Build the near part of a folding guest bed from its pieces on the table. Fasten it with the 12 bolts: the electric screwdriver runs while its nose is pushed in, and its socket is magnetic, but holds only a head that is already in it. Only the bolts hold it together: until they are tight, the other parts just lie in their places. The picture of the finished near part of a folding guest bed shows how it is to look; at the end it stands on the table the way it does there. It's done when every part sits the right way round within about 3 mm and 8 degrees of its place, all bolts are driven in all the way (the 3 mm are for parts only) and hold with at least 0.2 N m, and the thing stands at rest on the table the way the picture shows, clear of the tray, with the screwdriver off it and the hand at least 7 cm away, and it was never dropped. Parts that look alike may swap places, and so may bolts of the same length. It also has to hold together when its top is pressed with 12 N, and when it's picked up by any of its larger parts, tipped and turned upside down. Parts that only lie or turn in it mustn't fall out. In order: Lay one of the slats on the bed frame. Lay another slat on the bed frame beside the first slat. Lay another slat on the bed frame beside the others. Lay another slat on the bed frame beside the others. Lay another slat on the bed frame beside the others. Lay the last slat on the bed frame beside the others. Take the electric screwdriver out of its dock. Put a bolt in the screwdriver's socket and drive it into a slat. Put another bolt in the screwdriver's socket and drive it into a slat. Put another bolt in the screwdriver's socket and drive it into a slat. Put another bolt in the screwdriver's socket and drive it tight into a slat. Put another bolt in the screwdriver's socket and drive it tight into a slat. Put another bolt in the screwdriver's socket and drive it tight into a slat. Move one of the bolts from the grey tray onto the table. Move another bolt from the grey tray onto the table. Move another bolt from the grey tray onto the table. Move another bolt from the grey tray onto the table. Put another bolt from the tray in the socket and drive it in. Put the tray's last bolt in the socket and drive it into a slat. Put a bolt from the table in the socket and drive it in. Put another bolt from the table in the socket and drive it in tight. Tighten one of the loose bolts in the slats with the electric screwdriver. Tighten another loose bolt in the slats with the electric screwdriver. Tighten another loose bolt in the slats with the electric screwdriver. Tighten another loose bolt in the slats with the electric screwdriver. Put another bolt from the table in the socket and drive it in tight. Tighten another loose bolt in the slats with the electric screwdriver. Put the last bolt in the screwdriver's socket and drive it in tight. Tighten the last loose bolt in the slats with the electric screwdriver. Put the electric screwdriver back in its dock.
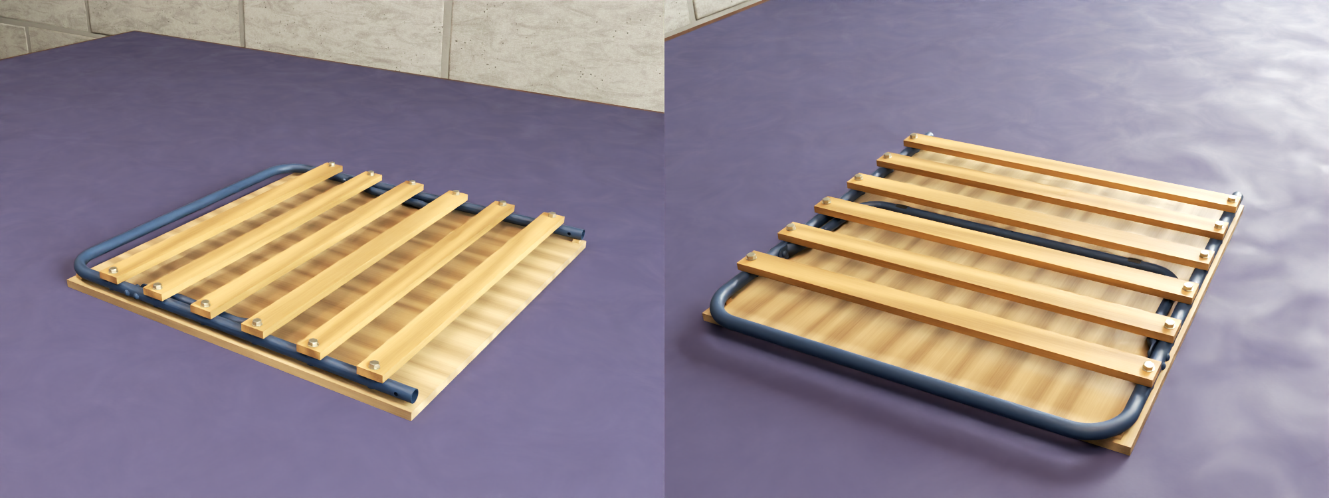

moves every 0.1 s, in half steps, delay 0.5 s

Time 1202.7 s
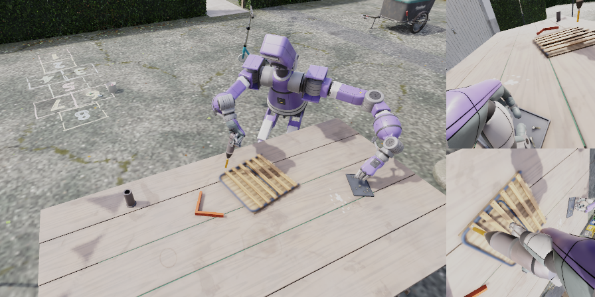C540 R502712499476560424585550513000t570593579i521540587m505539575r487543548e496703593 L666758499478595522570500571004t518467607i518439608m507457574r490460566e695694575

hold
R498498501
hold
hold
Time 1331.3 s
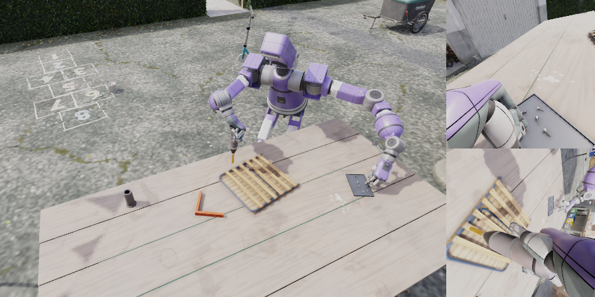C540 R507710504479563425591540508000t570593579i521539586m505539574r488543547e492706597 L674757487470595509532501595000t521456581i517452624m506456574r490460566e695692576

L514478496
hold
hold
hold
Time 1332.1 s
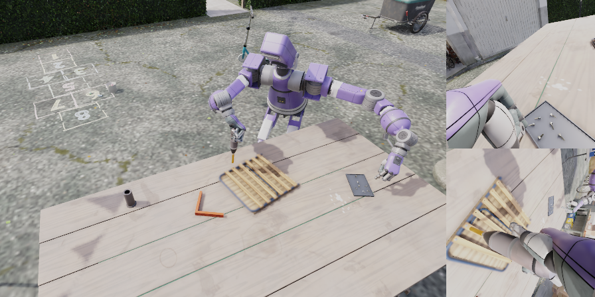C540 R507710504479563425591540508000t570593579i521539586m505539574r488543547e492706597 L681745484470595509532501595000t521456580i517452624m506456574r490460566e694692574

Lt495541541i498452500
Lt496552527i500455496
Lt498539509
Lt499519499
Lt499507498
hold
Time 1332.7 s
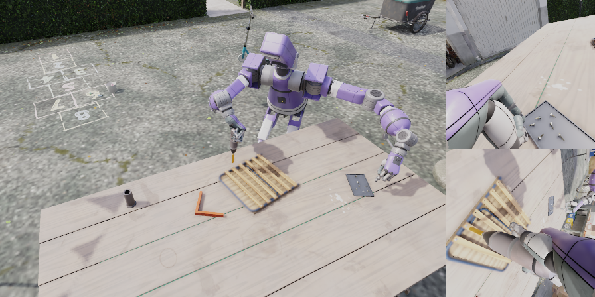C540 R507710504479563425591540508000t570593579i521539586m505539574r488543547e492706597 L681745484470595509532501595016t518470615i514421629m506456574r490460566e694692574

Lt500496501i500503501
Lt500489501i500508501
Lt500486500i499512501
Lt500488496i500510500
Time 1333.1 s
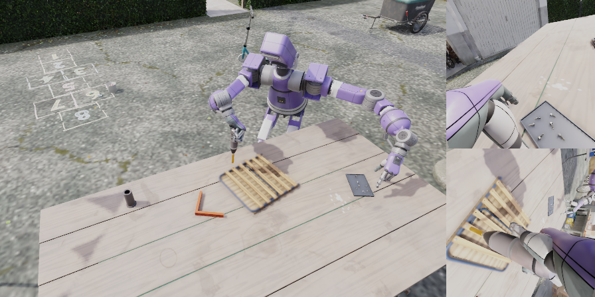C540 R507710504479563425591540508000t570593579i521539586m505539574r488543547e492706597 L681745484470595509532501595069t515510624i515395624m506456574r490460566e694692574

Lt500490490i500506498
Lt501488484i500507490
Lt501490486i501512482
Lt501488491i501510484
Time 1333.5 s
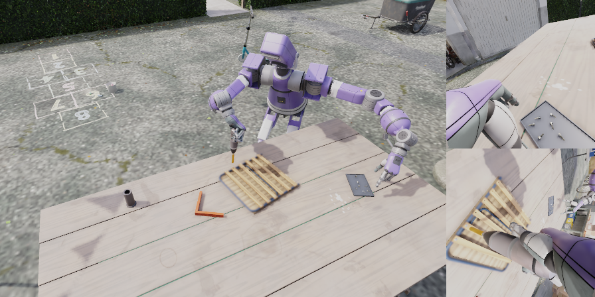C540 R507710504479563425591540508000t570593579i521539586m505539574r488543547e492706597 L681745484470595509532501595055t515500624i515404627m506456574r490460566e694692574

Lt500489497i501509492
Lt501489499i501510498
Lt501492500i502512500
Li502512500
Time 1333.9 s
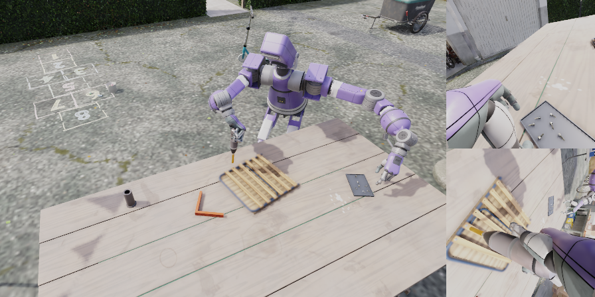C540 R507710504479563425591540508000t570593579i521539586m505539574r488543547e492706597 L681745484470595509532501595033t517485609i515418616m506456574r490460566e694692574

Lt500497500i500505500
Lt500497500
Lt500500498i501506497m500500499r500500499
Lt501491495i503515493m500500497r500500497
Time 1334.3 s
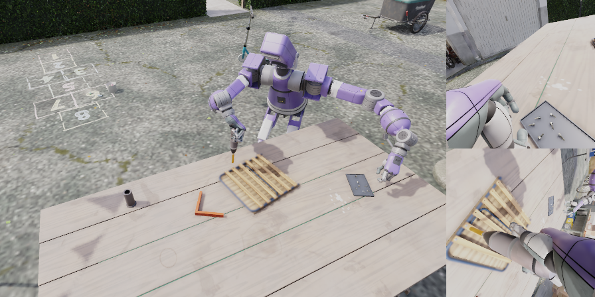C540 R507710504479563425591540508000t570593579i521539586m505539574r488543547e492706597 L681745484470595509532501595014t517472606i517431608m506456574r490460566e694692574

Lt502483490i504521488m500500497
Lt502483492i503514492m500500497r500500497
Lt499505503i498489506m500500502r500500503
hold
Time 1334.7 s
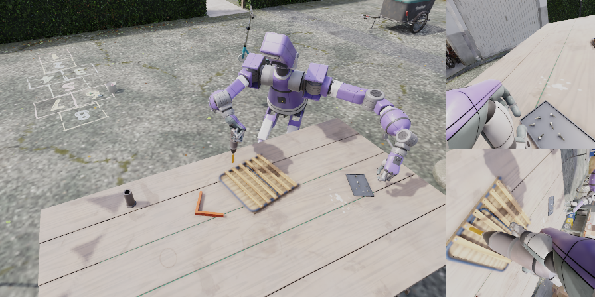C540 R507710504479563425591540508000t570593579i521539586m505539574r488543547e492706597 L681745484470595509532501595006t518469606i518438607m506456574r490460566e694692574

Lt499507504r500500503
Lm500500502
hold
hold
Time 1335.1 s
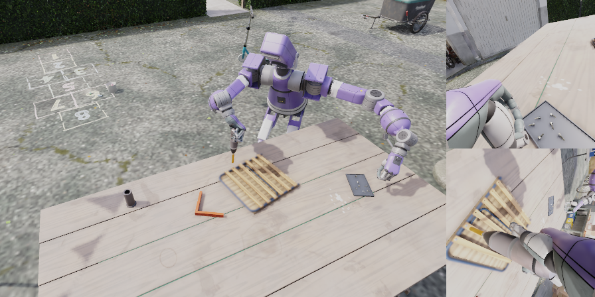C540 R507710504479563425591540508000t570593579i521539586m505539574r488543547e492706597 L681745484470595509532501595000t518461602i520449603m507456571r490460563e694692574

hold
hold
hold
hold
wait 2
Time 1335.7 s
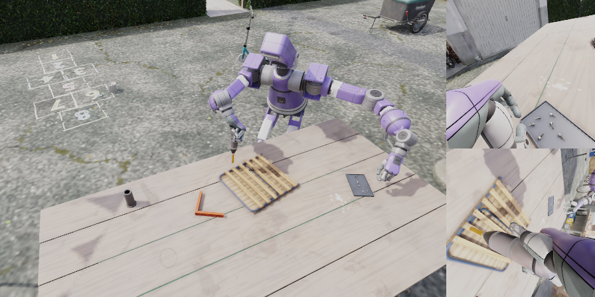C540 R507710504479563425591540508000t570593579i521539586m505539574r488543547e492706597 L681745484470595509532501595005t517467606i518439608m507456574r490460566e694692574

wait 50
L500502500
L497514499500506500500
L496530500502512499500
L493542499502516499500
L492544497500516500500
L495540498500514500500
L497532499500512500500
L499518498500508500500
hold
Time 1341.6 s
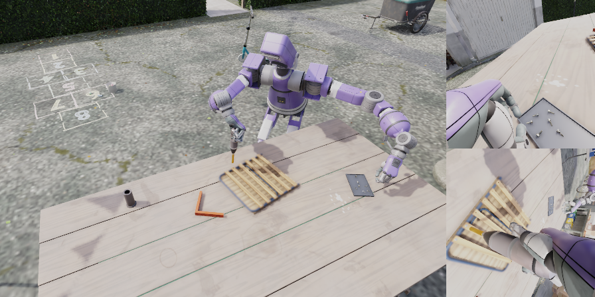C540 R507710504479563425591540508000t570593579i521539586m505539574r488543547e492706597 L680751484471595512539500592005t517468606i518439608m507456574r490460566e692694571

L500500500
hold
hold
hold
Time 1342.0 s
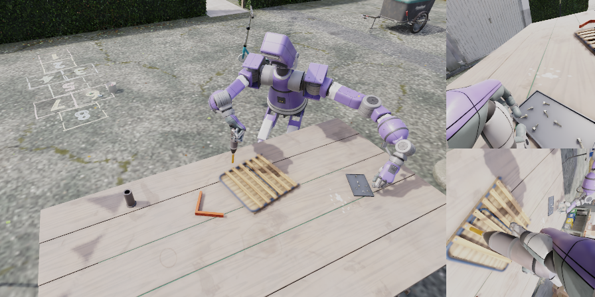C540 R507710504479563425591540508000t570593579i521539586m505539574r488543547e492706597 L679758484472595515547500588005t517468606i518439608m507456574r490460566e688697566

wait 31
L495504503
L490510507
L483516510
L481520511
L483520510500502500500
L488520508
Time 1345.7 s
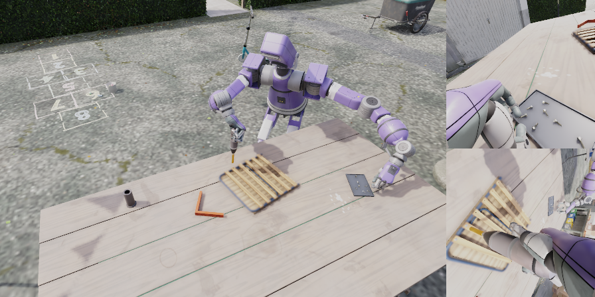C540 R507710504479563425591540508000t570593579i521539586m505539574r488543547e492706597 L679758484472595515547500588005t517468606i518439608m507456574r490460566e688697567

L493516503
L496514502
L498510501
hold
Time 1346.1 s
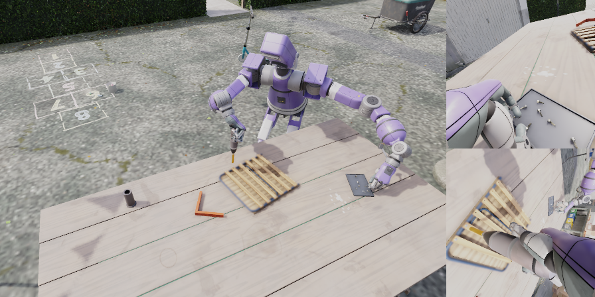C540 R507710504479563425591540508000t570593579i521539586m505539574r488543547e492706597 L676761486472595515547500588005t517468606i518439608m507456574r490460566e690697569

hold
hold
hold
hold
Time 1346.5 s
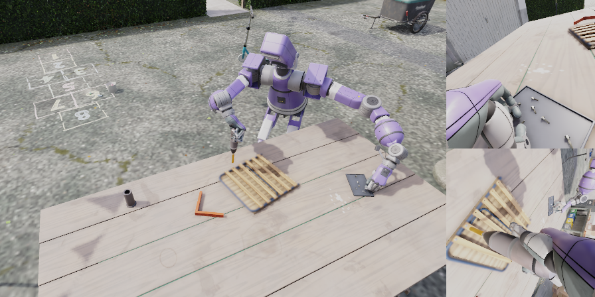C540 R507710504479563425591540508000t570593579i521539586m505539574r488543547e492706597 L674765487473595515548500588005t517468606i518439608m507456574r490460566e690698569

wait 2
L500502500
hold
L501504502
L503504501
hold
L500500500
hold
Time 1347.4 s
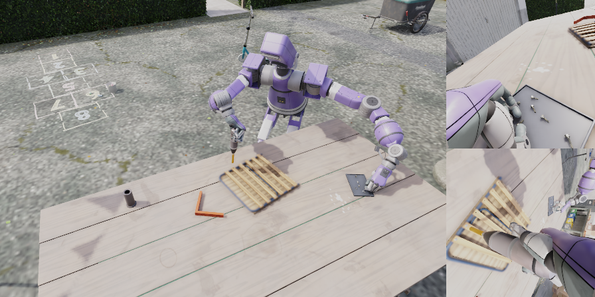C540 R507710504479563425591540508000t570593579i521539586m505539574r488543547e492706597 L674765487472595515548500588005t517468606i518439608m507456574r490460566e690698569

hold
hold
hold
hold
hold
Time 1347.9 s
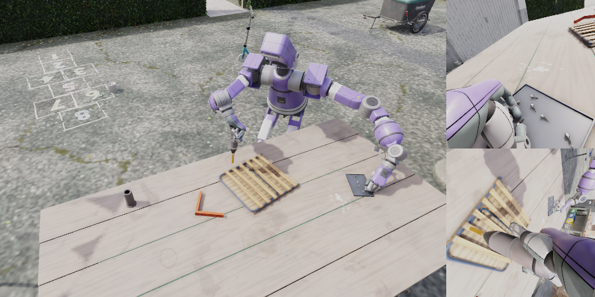C540 R507710504479563425591540508000t570593579i521539586m505539574r488543547e492706597 L674766487473595515548500588005t518467606i518439608m507456574r490460566e690698569

hold
L500504500t500499500
Li500501500
Lt500497499i500503499m500500499r500500499
Lt500496498i500505498m500500497r500500497
L500504500t500496498
Lt500497499m500500497r500500497
Lt500497500i501502500m500500497r500500497
Lt500499500i500501500m500500497r500500497
Lt499498500i500502500m500500497r500500497
Lt500497500m500500497r500499497
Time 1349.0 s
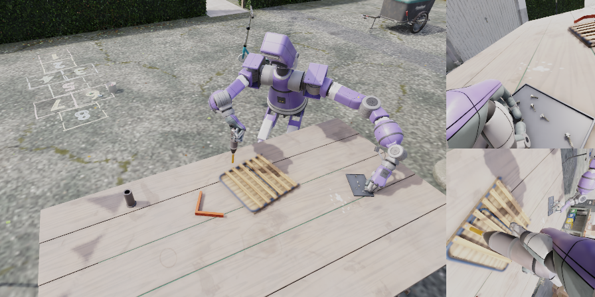C540 R507710504479563425591540508000t570593579i521539586m505539574r488543547e492706597 L674766487473595515548500588000t518464604i519443606m507456572r490460564e689699568

Li500502500m500500497r500499497
Li500502499m500500497
Lt499497499i500502499m500500497r500499498
Lm500499498
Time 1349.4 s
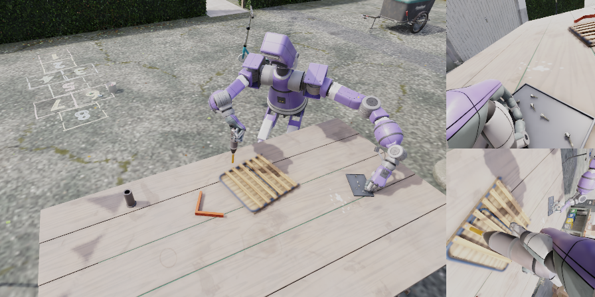C540 R507710504479563425591540508000t570593579i521539586m505539574r488543547e492706597 L674766487473595515548500588000t518462605i519445606m507456568r490460560e689699568

Lt500497499r500499499
Li500502499m500499499r500499499
hold
Li500503499r500499500
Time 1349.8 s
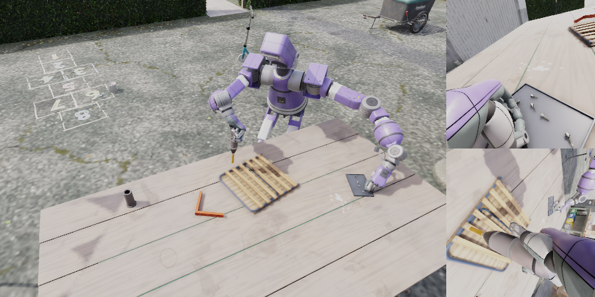C540 R507710504479563425591540508000t570593579i521539586m505539574r488543547e492706597 L674766487473595515548500588000t518460605i519446606m507456564r490459557e689699568

hold
hold
hold
Lt500497499
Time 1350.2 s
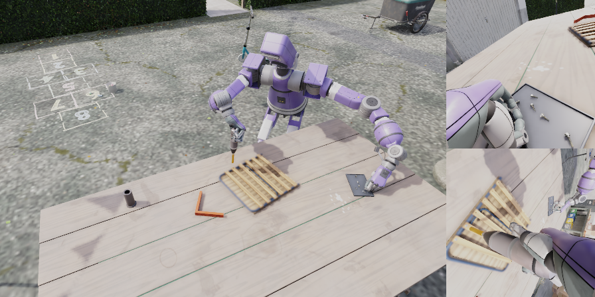C540 R507710504479563425591540508000t570593579i521539586m505539574r488543547e492706597 L674766487473595515548500588000t518460605i519446606m507455563r490457555e689699568

hold
L501498502t500498499i500502499m500500501
L501492502r500501501
L500484500t500499500i500501500m500500502r500501502
L500478500m500501503r500501503
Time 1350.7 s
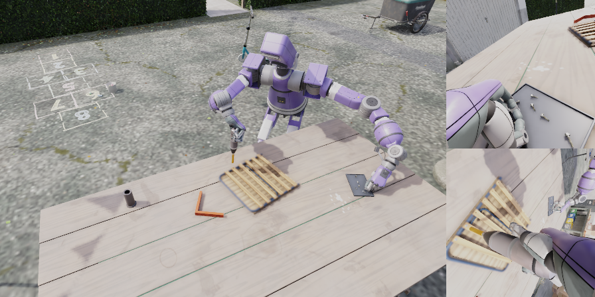C540 R507710504479563425591540508000t570593579i521539586m505539574r488543547e492706597 L674766487473595515548500588000t518460605i519446607m507455562r490457556e689699568

L500470500m500501503
L500464500m500501503r500501502
L500470500
hold
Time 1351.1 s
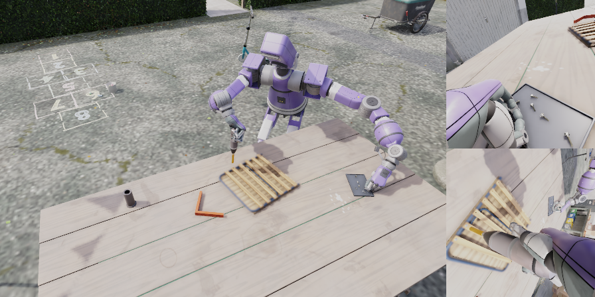C540 R508710504479563425591540508000t570593579i521539586m505539574r488543547e492706597 L674765487473595515548500588000t518460605i519446607m507455563r490457556e690698569

Lr500500501
hold
hold
hold
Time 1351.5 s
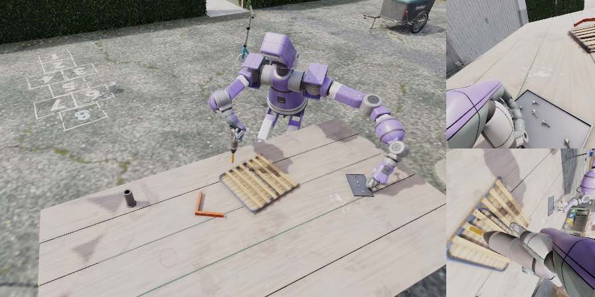C540 R507710504479563425591540508000t570593579i521539586m505539574r488543547e492706597 L674759487473595515548500588000t518460606i519446607m507456567r490458559e691696570

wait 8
Li500502499
hold
hold
hold
hold
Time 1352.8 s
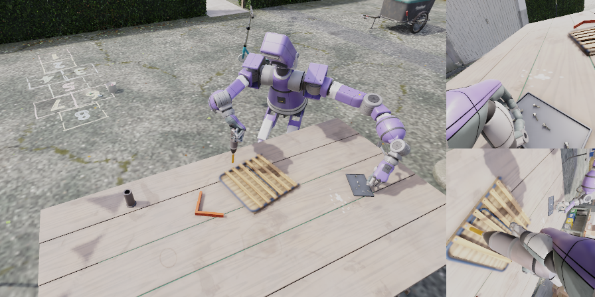C540 R507710504479563425591540508000t570593579i521539586m505539574r488543547e492706597 L674758487473595515548500588000t518460606i519446607m507457567r490459560e691696570

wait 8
R504494503 L500496504499502498500
R517480507501498497500 L498478514497508495500
R534466515500496496500 L494460529494516492500
R553460523501496493500 L488448550490528489500
R571464528500494491500 L482448564486538485500
R583474529499492489500 L474456572482548482500
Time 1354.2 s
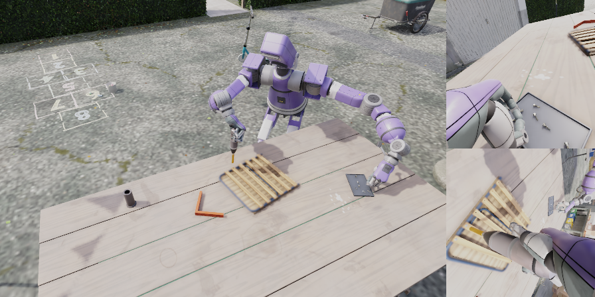C540 R508710504479563425591540508000t570593579i521539586m505539574r488543547e492706597 L674758487473595515548500588000t518460606i519446607m507457567r490459560e691695571

R592482530500492487500 L468466577480554481500
R597490527500492487500 L464474577478556482500
R600496523500492487500 L460480574475556485500
R598504520499492489500e513510494 L459486568474556488500e514486549
